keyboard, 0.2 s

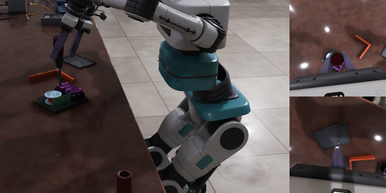R -291 706 1940, -32 94 -13, 37 0 -93, 0. L -297 580 1596, -43 90 2, 5 0 100, 37. Base. Camera 758, 2 42 91, 100 -4 0

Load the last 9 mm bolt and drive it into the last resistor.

R> d1 f6 L> s1 x12
